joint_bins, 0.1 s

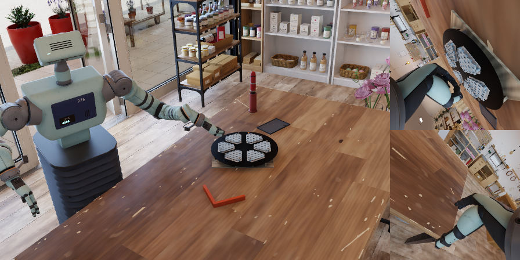R joints 19 81 -4 130 86 -81 62, 454 -323 147, 1 1 -100, 98 17 1, 81, tips 13 -11 103, 18 87 105, 3 89 105. L joints -1 41 19 120 24 -87 -1, 413 568 91, 0 88 -48, -98 9 16, 0, tips 15 -34 91, 16 -45 91, 6 -36 57. Torso joints 185. Base. Camera 1710 -434 1007, -73 48 -48, 58 81 -7

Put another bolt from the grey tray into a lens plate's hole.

129 128 128 128 128 128 129 255 128 128 128 128 128 128 128 128 128 128 128 128 128 128 128 128 0 128 127 128 128 128 128 128 128 128 128 128 125 128
